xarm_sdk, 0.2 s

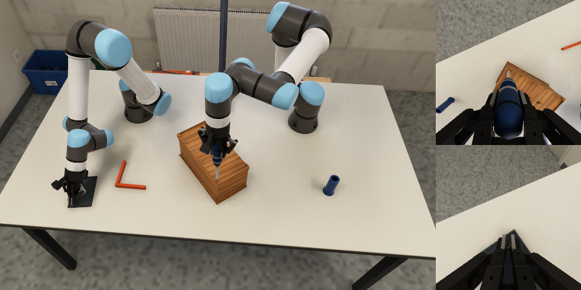R 600 -563 43, 47 -22 -85, -43 -90 -1, 6. L 543 23 350, 2 0 -100, -38 -93 0, 34. Camera 1195 72 1197, -62 -5 -78, -8 100 0
right.set_servo_cartesian([599.6, -563.1, 43.2, -179.5, -31.5, -25.7])
right.set_gripper_position(60)
left.set_servo_cartesian([542.7, 23.3, 350.4, -179.9, -1.0, -22.1])
left.set_gripper_position(334)

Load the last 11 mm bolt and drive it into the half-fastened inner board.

right.set_servo_cartesian([600.5, -563.0, 39.2, -179.6, -31.6, -25.7])
right.set_gripper_position(80)
left.set_servo_cartesian([542.6, 23.2, 348.4, -179.9, -1.0, -22.1])
left.set_gripper_position(239)
